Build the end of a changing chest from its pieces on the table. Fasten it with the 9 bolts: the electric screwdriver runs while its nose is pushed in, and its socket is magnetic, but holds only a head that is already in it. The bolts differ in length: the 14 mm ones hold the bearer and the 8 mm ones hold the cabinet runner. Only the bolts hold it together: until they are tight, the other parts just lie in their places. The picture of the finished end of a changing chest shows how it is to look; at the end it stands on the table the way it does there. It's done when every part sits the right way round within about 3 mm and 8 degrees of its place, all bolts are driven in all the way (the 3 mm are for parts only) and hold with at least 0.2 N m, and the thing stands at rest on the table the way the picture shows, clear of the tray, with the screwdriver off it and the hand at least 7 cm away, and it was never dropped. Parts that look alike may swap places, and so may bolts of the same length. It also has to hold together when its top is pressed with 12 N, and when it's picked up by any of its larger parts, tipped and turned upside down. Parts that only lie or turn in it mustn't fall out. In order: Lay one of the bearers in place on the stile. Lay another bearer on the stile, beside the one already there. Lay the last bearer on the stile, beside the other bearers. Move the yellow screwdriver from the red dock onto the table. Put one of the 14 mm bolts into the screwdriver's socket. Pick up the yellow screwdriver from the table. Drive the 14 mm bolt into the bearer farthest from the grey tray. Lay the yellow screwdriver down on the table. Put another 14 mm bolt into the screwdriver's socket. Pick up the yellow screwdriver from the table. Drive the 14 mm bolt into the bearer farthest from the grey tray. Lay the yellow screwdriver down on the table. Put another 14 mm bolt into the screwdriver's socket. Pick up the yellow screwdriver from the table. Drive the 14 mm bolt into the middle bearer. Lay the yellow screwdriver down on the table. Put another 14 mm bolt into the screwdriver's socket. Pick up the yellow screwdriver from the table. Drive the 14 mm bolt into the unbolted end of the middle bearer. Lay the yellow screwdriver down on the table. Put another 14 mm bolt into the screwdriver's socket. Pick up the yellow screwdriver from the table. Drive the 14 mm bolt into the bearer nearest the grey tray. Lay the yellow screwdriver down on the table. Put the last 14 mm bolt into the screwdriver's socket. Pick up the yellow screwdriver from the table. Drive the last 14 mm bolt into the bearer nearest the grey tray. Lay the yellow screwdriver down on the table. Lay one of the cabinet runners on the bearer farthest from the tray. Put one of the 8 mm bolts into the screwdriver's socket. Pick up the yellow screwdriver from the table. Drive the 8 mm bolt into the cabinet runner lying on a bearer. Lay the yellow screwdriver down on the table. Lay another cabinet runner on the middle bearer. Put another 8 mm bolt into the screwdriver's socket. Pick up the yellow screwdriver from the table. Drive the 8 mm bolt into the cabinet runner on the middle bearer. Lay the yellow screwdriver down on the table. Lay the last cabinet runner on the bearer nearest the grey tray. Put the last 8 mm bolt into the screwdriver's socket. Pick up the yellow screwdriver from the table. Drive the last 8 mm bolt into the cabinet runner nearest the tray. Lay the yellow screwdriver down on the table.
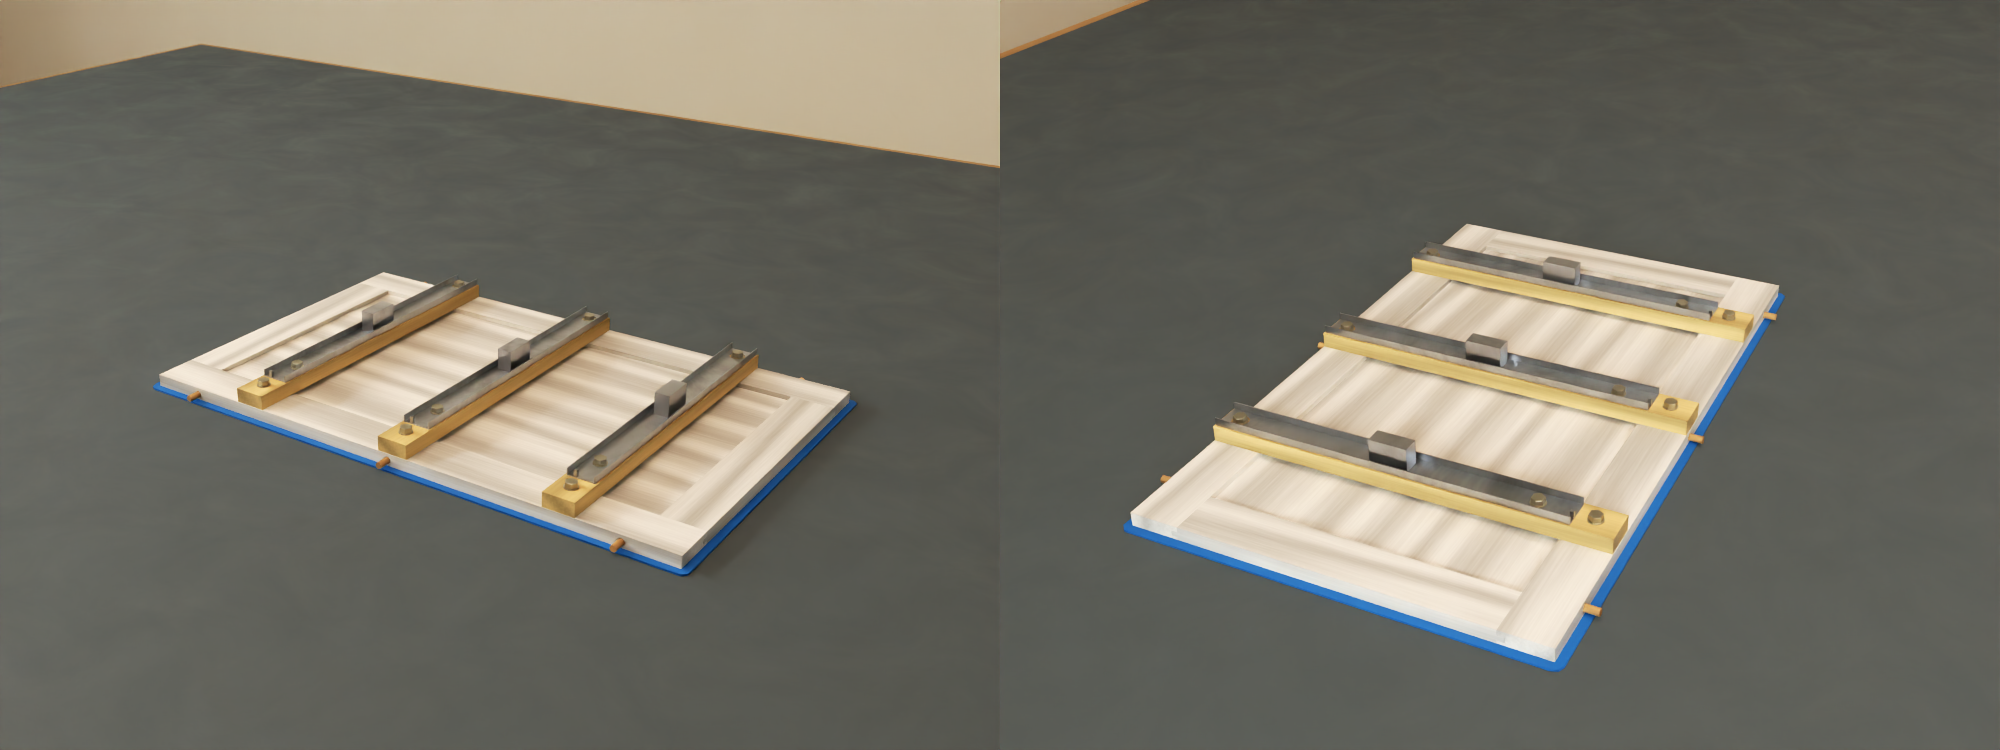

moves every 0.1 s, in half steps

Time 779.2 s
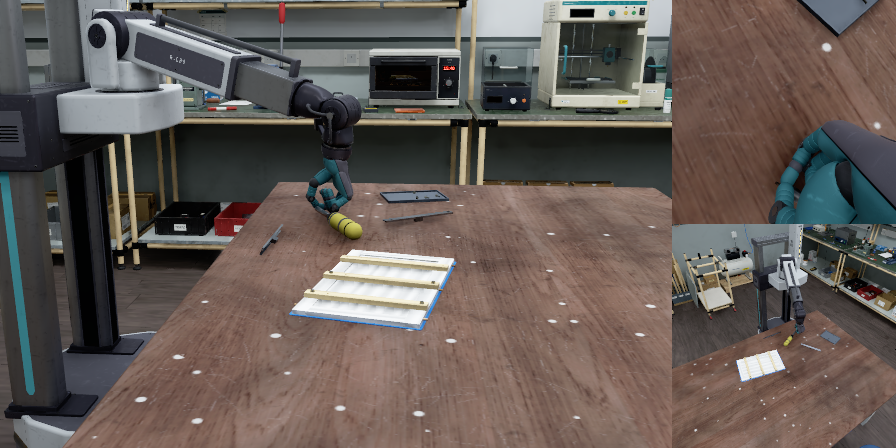C515 R485596641433574493569565532000t518543603i520554603m507533570r493529564l483531557e480535644

R499500497506500488500
R499500497507500481500
R501502498508500479500
R501502498507500481500
R501500498507500481500
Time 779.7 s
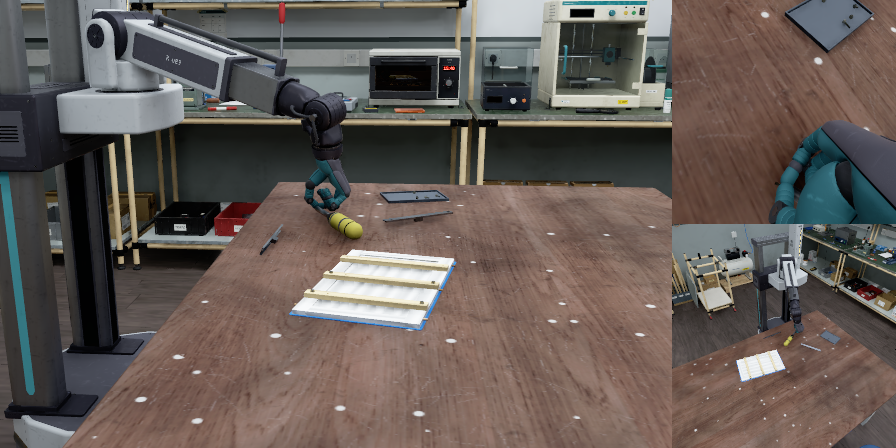C515 R486597641446584498578550536000t518543602i520554603m507533570r493529564l483531557e473535642

R500498500508500479500
R500498500508500479500
R498500499507500481500
R496500498507500481500
R499502497510500480500
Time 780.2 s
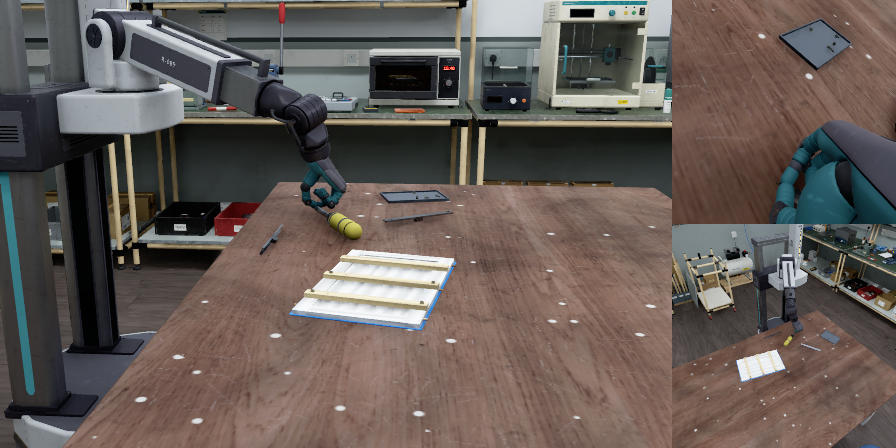C515 R486597641463593505586533539000t518543602i520554603m507533570r493529564l483531557e463535639

R501502498510500480500
R503502499508500479500
R501500498507500481500t501506496
R501500498507500481500
R501498498508500479500
